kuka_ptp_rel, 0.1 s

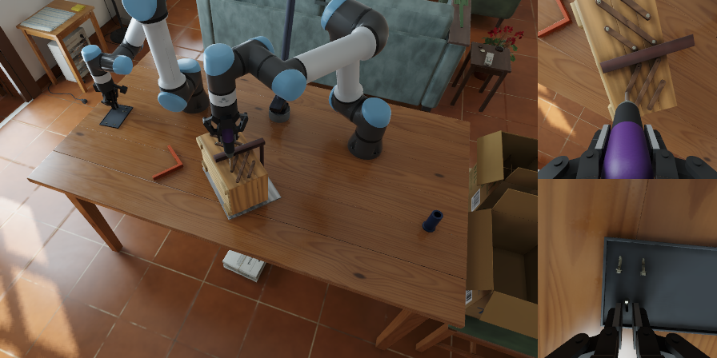R joints -84 3 142 145 90 -6, 226 -754 28, 0 0 -100, 98 19 0, 10. L joints 30 16 69 85 90 60, 519 -3 367, 0 0 -100, -50 87 0, 35. Camera 1204 375 1169, -57 -20 -80, -34 94 0

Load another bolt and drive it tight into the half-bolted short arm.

R: PTP_REL {A1 0.00, A2 -0.30, A3 -0.11, A4 -0.41, A5 0.00, A6 0.00}
R: GRIP(0.0)
L: PTP_REL {A1 0.00, A2 0.00, A3 -0.11, A4 -0.11, A5 0.00, A6 0.00}
L: GRIP(25.7)
